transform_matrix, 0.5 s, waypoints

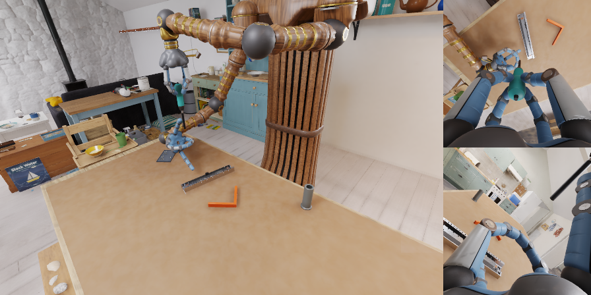R 611 -214 196, 8 98 17, 100 -9 0, 0, tips 0 -7 163, 140 0 162, 0 7 163, -141 0 162. L 604 -215 490, 0 0 -100, -26 97 0, 29, tips 0 24 178, 23 0 179, 0 -24 178, -26 0 177. Base. Camera 1161 658 737, -59 -65 -49, -71 70 -7
right matrix: -0.014 0.996 0.084 0.611 -0.170 -0.085 0.982 -0.214 0.985 0.000 0.170 0.196; gripper: 0.000; thumb: 0.000 -0.007 0.163; index: 0.140 0.000 0.162; middle: 0.000 0.007 0.163; ring: -0.141 0.000 0.162
left matrix: -0.965 -0.261 -0.004 0.604 -0.261 0.965 -0.004 -0.215 0.004 -0.002 -1.000 0.490; gripper: 0.029; thumb: 0.000 0.024 0.178; index: 0.023 0.000 0.179; middle: 0.000 -0.024 0.178; ring: -0.026 0.000 0.177
base: 0.000 0.000 0.000

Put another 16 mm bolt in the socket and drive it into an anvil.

right matrix: -0.015 0.996 0.085 0.611 -0.171 -0.086 0.982 -0.215 0.985 0.000 0.172 0.198; thumb: 0.000 -0.006 0.162; index: 0.140 0.000 0.163; middle: 0.000 0.006 0.162; ring: -0.140 0.000 0.162
left matrix: -0.856 -0.517 0.001 0.606 -0.517 0.856 0.000 -0.217 0.000 -0.001 -1.000 0.448; gripper: 0.013; thumb: 0.002 -0.007 0.157; index: -0.017 0.000 0.150; middle: -0.001 0.021 0.144; ring: 0.015 -0.002 0.147
base: 0.000 0.000 0.001
